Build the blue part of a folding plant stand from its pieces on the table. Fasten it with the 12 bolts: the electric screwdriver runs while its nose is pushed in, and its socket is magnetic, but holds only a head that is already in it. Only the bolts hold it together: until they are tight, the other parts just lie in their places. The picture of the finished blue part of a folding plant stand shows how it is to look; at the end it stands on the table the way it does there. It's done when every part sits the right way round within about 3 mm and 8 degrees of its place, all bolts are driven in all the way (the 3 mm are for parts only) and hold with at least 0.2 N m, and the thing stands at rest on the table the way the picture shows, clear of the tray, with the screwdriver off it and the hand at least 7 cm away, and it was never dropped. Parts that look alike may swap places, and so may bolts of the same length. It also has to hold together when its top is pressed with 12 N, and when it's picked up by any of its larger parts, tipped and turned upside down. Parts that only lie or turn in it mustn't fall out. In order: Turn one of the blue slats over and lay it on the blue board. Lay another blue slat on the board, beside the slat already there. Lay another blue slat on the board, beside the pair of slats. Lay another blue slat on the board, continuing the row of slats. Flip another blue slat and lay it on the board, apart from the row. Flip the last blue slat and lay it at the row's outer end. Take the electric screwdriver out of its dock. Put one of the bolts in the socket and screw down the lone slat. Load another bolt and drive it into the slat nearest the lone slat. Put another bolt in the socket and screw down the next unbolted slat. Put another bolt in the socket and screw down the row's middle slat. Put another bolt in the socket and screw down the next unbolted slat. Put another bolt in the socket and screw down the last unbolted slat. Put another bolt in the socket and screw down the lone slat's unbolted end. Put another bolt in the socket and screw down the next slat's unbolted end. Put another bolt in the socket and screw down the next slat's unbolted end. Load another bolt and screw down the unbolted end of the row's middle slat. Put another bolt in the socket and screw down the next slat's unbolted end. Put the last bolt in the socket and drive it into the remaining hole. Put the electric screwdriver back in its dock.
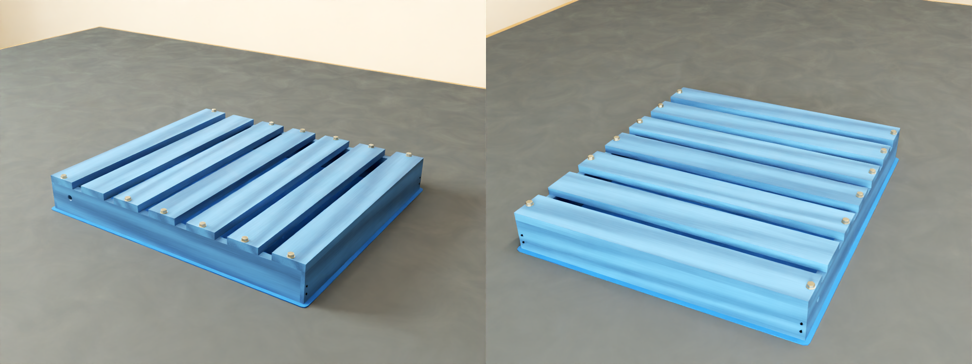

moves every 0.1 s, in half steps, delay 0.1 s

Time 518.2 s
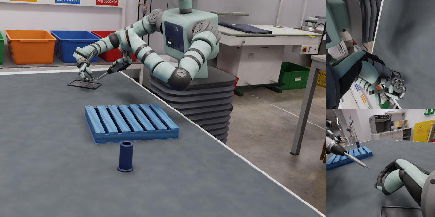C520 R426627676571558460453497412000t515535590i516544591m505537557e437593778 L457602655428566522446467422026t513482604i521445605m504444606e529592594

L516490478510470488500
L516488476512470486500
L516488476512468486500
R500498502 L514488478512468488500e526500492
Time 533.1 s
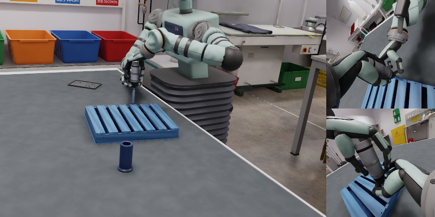C520 R482609612555540427420500440011t514523590i515555592m505538553e465614728 L480599614500600500593500462037t513486605i520436606m505436606e570564581

R502498504 L502504502
L502506504
R502500504 L502508504
R502502502 L502508502t499499500
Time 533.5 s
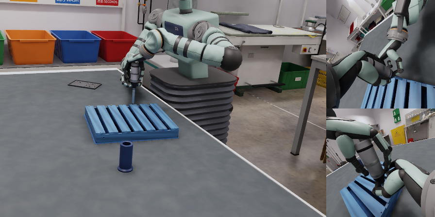C520 R482610613555540427420500440011t514523590i515555592m505538553e465614729 L480600615500600500593500462037t513485605i520436606m505436606e570565581

R502502502 L500508502
R502502502 L500508502
hold
hold
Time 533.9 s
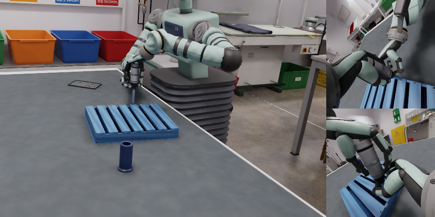C520 R482611613556539427420500440011t514523590i515555592m505538553e466615729 L480601615500600500593500462036t512485605i520436606m505436606e570565581

R502498502 L502504500i500503500m500503500
Li500506500m500506500
R502498502 L502504502i500506500
Li500506500m500506500
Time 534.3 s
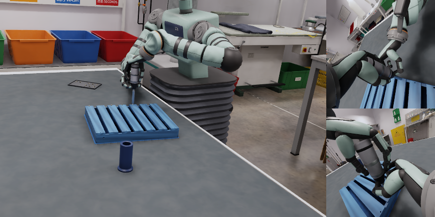C520 R482611613556539427420500440011t514523590i515555592m505538553e466615729 L480601614500600500593500462032t512485605i520440606m505440606e570565581

R502498502 Li500506500m500506499
Lt501496499i499503499m500503498
L502504502t501486497i499507498m500506497
Lt502477494i498511496m500511495
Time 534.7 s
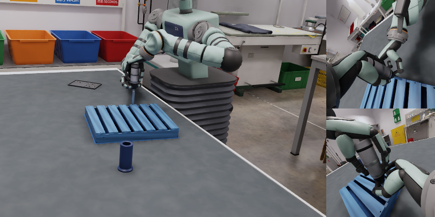C520 R482611613556539427420500439010t514523590i515555591m505538553e466615729 L480601615500600500593500462029t513484604i520443606m505443606e570566581

Lt502475493i498513496m500513495
Lt502475493i498514496m499513495
R502498502 L502504502m499513495
hold
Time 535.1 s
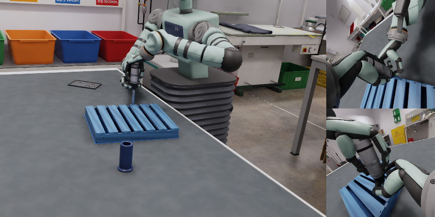C520 R482611613556540427420500439010t514523590i515555591m505538553e466615729 L480601615500600500593500462026t512482604i520444605m505443605e570566581

R502498502
hold
R502498502 L500504502
hold
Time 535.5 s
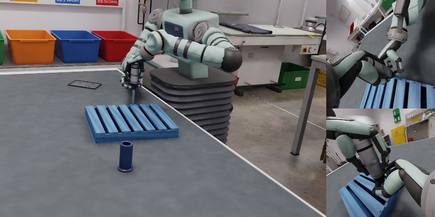C520 R482611613556540427420500439010t514523590i515555591m505538553e466615729 L480601615500600500593500462026t512482604i521444606m505443605e570566581

R502498502 L502504502
hold
R502498502 L502504502
hold
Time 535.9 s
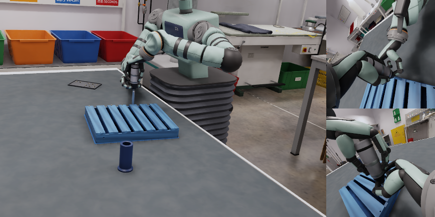C520 R482611613556540427420500439010t514523590i515555591m505538553e466615729 L480601615500600500593500462026t512482604i521444606m505444605e570566581

R502498502 Lt502475492
L502506502
R502498502
R502498502
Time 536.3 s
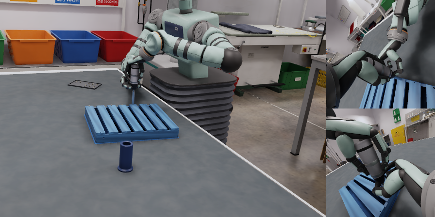C520 R482612613556540427420500439010t514523590i515555591m505538553e466615729 L480602615500600500593500462026t512482604i521444606m505443605e570566581

R502498502
hold
R502498502
Rt502512495 L502506500
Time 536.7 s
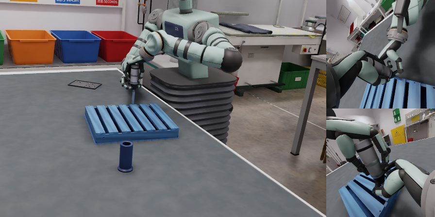C520 R482612613556540427420500439010t514523590i515555591m505538553e466615729 L480602615500600500593500462026t512482604i521444606m505443605e570566581

R502498502
R502498502
hold
R502498502
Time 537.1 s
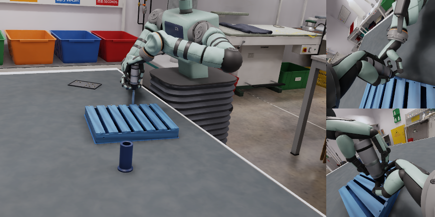C520 R482612613556540427420500439010t514523590i515555591m505538553e466615729 L480602614500600500593500462026t512482604i521444606m505443605e571566581

hold
R502498502 L502506502
hold
R500498502 Li498515495
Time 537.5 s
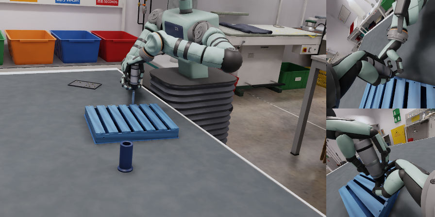C520 R482612613556540427421500439010t514524589i515555592m505538553e466615729 L480602614500600500593500463026t515482604i520443606m504444605e571566581

R500498502 L502504504t498475492m501511496
hold
Li497514495m500512495
hold
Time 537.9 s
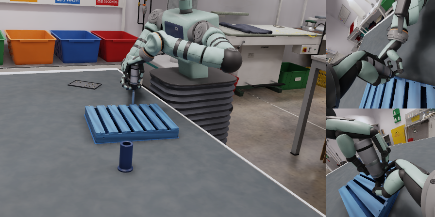C520 R482612613556540427420500439010t514523590i515555592m505538553e466615729 L480602615500600500593500462026t513482604i521444606m505443606e570566581

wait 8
Lt500476492
hold
hold
hold
hold
Rt502512496
hold
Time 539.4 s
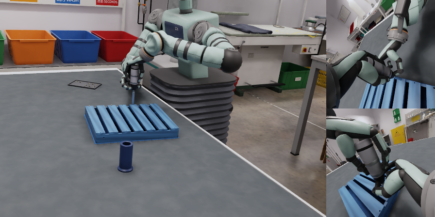C520 R482612613556540427420500439010t514523590i515555592m505538553e466615729 L480602615500600500593500462026t512482604i520444605m505444605e570566581

hold
hold
hold
hold
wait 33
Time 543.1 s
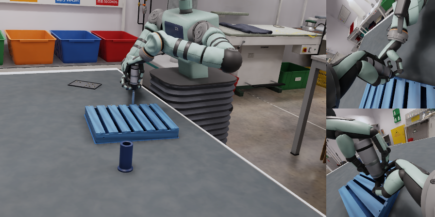C520 R482612613556540427420500439010t514523590i515555592m505538553e466615729 L480602615500600500593500462026t512482604i520444605m505444605e570566581

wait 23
R502496502 L502502502
Rt501508497i502489495 L502500502
R502494502t500502499i500497499 L502498502
R502494504t500499500i500501500 L502498502
R498492508t500498500i500501500 L502496502
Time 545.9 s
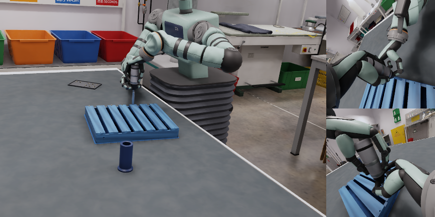C520 R482612613556540427420500439012t514523590i514556592m505538553e466615729 L480602615500600500593500462026t512482604i520444605m505443605e570566581

R492490514t500497500i500501500
R482484526t500497500i500501499 L504498498502500500500
R474480538500496502500t499493501i499506499m500499502 L506500496504500502500
R466482544502492506500t497491501i498510500m500499506 L510502492508500506500
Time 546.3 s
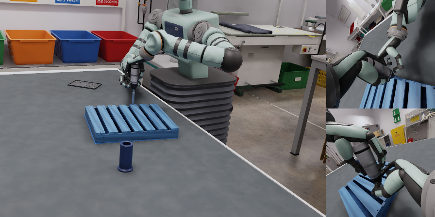C520 R479610617556540427421500439016t514520590i514558592m505538553e462615733 L480601614499600502593501462026t512482604i520444605m505443606e572566581

R462488546502486512500t498493500i499509500m500498506e430464543 L514504486514500510500
R460496546502480516500m500499506 L518506480518500514500e544528516
R458502546504474518500m500500504 L520506478522500516500
R460504546504472520500t501499500m500501503 L520508476522500516500
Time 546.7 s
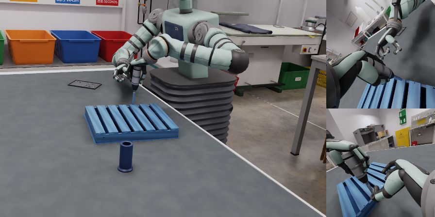C520 R471609627560547435429493430027t512512591i513568592m505536560e446604743 L483602611490599514592515463026t512482604i520444605m505443606e581570585

R458506544504472522500t501505500i500496500 L518508478520500516500
R458506544504470522500t502510500i501490500 L516506482518500512500
R458504546506470522500t501512500i501488500 L514504486514500510500
R456504546506472522500t501509500i501488500 L510498492508500506500
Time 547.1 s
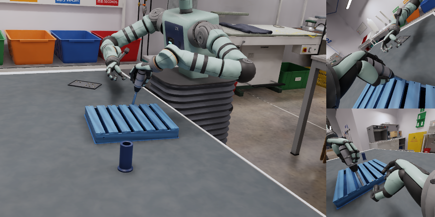C520 R462611637563559450448485416019t514517591i514562592m505537562e431583751 L486602607479593529589530467026t511482604i520444605m505443606e588579590

R454504546504474522500i501494500 L506490496502500502500t503476492
R454502544504474522500i501495500 L506478496
R460500546504470522500t500505500i500496500 L508468494500500500500
R464502548504470522500t500497499i501497499 L508464492
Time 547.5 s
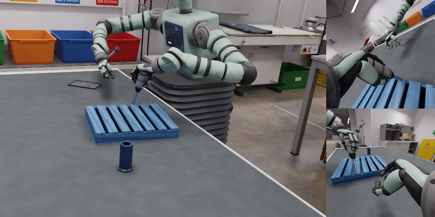C520 R451613647561571465468481407007t514525591i515552592m505537562e427574756 L487600605477592531589533468026t511482604i520444605m505443606e589578590

R462504548504472522500t500503497i501492496m500500498 L508466490
R462506544504472520500t501508495i502488494m500500497 L506474492
R462506542504472520500t501512494i502488493 L504482496
R462508544506472522500t501510496i501493497m500500497
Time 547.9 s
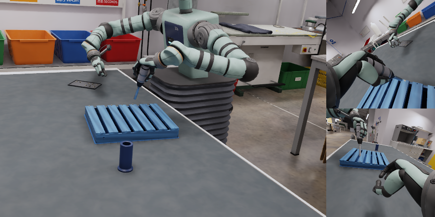C520 R442615657554581479493480402000t515530588i517542587m505537560e428576760 L489594603477592531589533468026t511482604i520444605m505443606e590575589

R462508546506472522500t500498503i498508505m500500502
R464506546504472522500i498508505m500500504
R464508544502472522500t500496503 Lt504475492
R464512544500472522500
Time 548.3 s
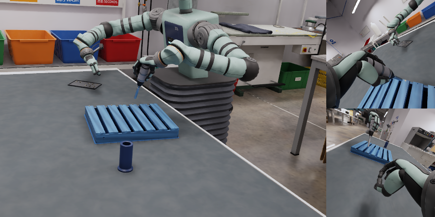C520 R433617667543590492517484403000t515531589i516548592m505536562e428575762 L489594602477592531589533468026t511482604i520444605m505443606e590575589

R466516546500472522500i499501500e498494506
R468516546498472522500
R468514546498472522500
R468516546498472520500
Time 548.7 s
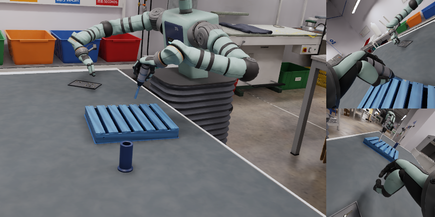C520 R424621677528596499540487409002t515529590i515549592m505537563e428575765 L489594602477592531589533468026t511482604i520444605m505443606e590575589

R468516546498474520500
R468516546498474522500
R468516544498472520500
R472514540498474518500
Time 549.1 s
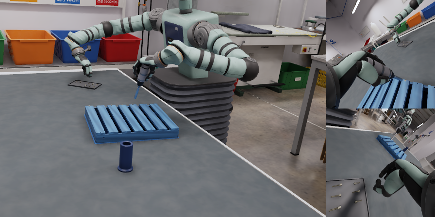C520 R416626687512599501560493420002t515529591i515550592m505537563e428575767 L489594602477592531589533468026t511482604i520444605m505443606e590575589

R476512534498480516500
R484508524498486512500
R492504514500492506500
R496500508 Lt504475492
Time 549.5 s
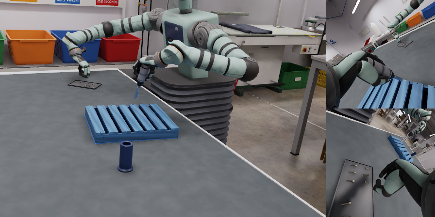C520 R411628692502600500571499429002t515529591i515550592m505537563e428576769 L489594602477592531589533468026t511482604i520444605m505443606e590575589

hold
hold
hold
hold
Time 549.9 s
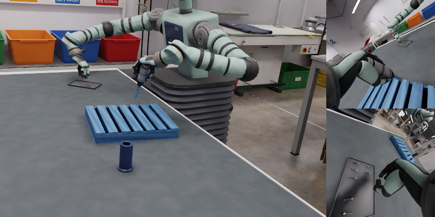C520 R410629693502600500571499430002t515529591i515550592m505537563e428576769 L489594602477592531589533468026t512482604i520444605m505443606e590575589

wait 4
R504500502
R506508502498500502500
R506518504
R508530506
R508534506
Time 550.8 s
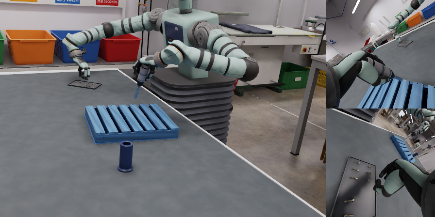C520 R411632693501600500571499430002t515529591i515550592m505537563e429578770 L489594602477592531589533468026t512482604i520444605m505443605e590575589

R506530504
R504524504
R502516504
R500508502
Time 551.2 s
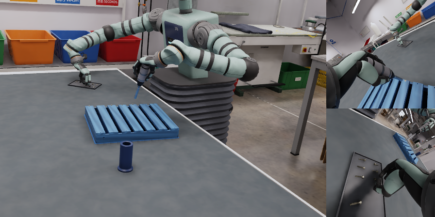C520 R412639694501600500571499430002t515529591i515550592m505537563e430582769 L489594602477592531589533468026t512482604i520444605m505443605e590575589

hold
R502500502
hold
Ri500501500
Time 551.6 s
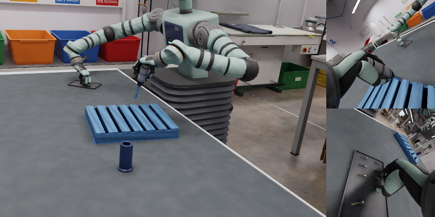C520 R412640693501600500571499430002t515529590i515549591m505537563e430582769 L489594602477592531589533468026t512482604i520444605m505443605e590575589

hold
hold
Rt500504500i500497501
Rt500505500i500496501
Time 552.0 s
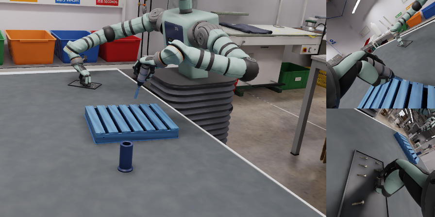C520 R412640693501600500571499430001t515529590i515549591m505537563e430582769 L489594602477592531589533468026t512482604i520444605m505443605e590575589

Ri500496501
Rt500504500i501496500
Rt500503500i501496500
Rt500499500i500499500
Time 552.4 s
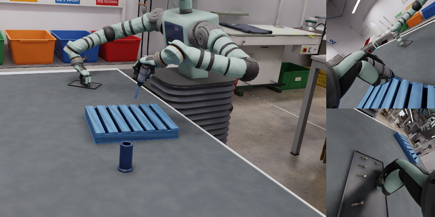C520 R412640693501600500571499430000t515534591i516545592m505537563e430582769 L489594602477592531589533468026t512482604i520444605m505443606e590575589

Rt500501499i500498499m500500498
Rt500501498m500500497
Rt500503498i500498499
R500498502t500503499m500500497 L500494504500502502500
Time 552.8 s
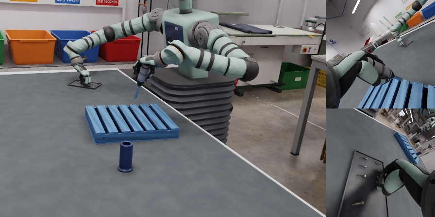C520 R412640693501600500571499430000t515533590i516544591m506537560e430582769 L489594602477592531589533468026t512482604i520444605m505443605e590575589

R500494502t500502499 L498496508498504504500
R500488502m500500498e496490498 L494496516494508506500
R502480502 L490496526492514510500
R502476502500504496500 L486498532490520516500
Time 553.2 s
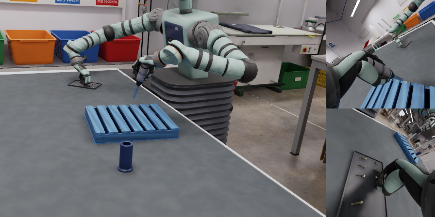C520 R412638693501600500571499430000t515533590i516544591m506537558e430580769 L487595605475592529584536460026t512482604i520444605m505444605e588578589

R504476498500508492500m500500499 L482498538488524518500
R504480494502514488500 L480498542486526520500
R504484492504520484500 L480498544486526520500
R506488492504524480500 L480498544488526520500
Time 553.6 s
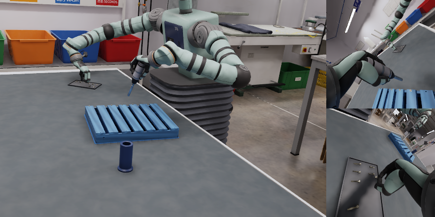C520 R413634692510600501563495422000t515533590i516544591m506537557e429579769 L482595614467591526569542441026t512482604i520444605m505444605e581585589

R506490490504526478500 L480498542488526520500
R506492490506526478500 L480498542486526520500
R508492490506526478500t501502499 L480498544486526522500
R508492492504528478500 L480498544486528522500
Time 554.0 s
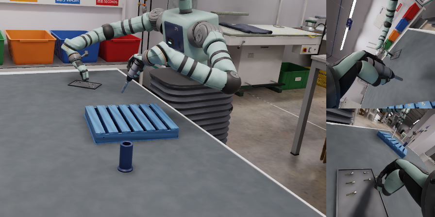C520 R415633689527596502545489411000t515533590i516544591m506537557e429579768 L477596623457587524548544425026t512482604i520444605m505444605e573592590

R506492492504528480500 L480498542486528520500
R506492492504528480500 L480500542486526520500
R506494492504526478500 L480500542488526520500
R508492490504526478500 L480498540488526520500
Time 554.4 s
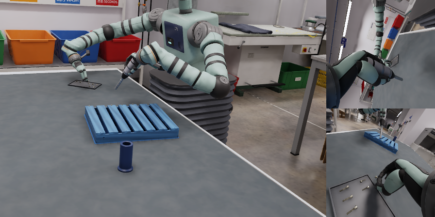C520 R416632687543590498523487404000t515533590i516544591m506537557e430580769 L472597632449583525524541412026t512482604i520444605m505444605e563597591

R508492490504528478500 L480498540486526520500
R508494492504526478500 L480500542486526520500
R508494492504526478500 L480500542486526520500
R508492492506526478500e506512506 L480498540486526520500
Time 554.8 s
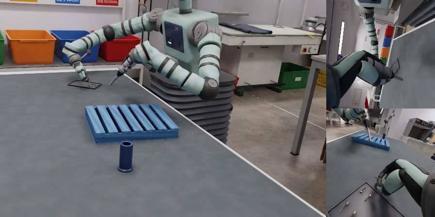C520 R419630684558581490497490401000t515533590i516544591m506537557e430581770 L465598642442576528497532405026t513482604i520444605m505444605e553600594

R510492492506526480500 L480498540486526520500
R510492490504528478500 L480500540486526520500
R508492492504528478500 L480500540486526520500
R508494492504526480500 L480498540488526520500
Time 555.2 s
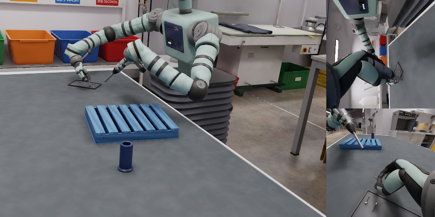C520 R420629682567572482478495403000t515533590i516544591m506537557e431583773 L461599650437571532476521405026t513482604i520444605m505444605e542602597

R508494492504526478500 L480498540488526520500
R508492492504526478500 L480500540486526520500
R508492494504524482500 L480500540486526520500
R508494496504518486500 L478502538488522518500
